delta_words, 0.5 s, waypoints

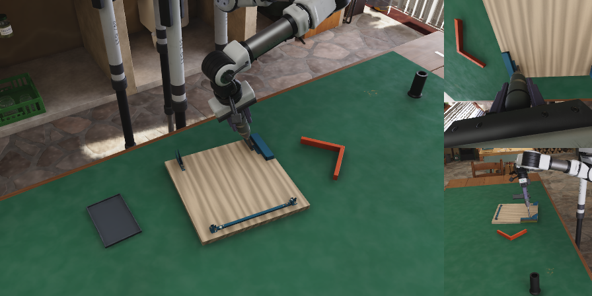R 52 747 930, 26 93 27, -87 35 -34, 35. Base. Camera 896, 0 67 74, 100 0 0

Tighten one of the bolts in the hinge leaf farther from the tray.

R right 24 up 8 away 25 tipnear 10 tipleft 9 close 35 B500500500
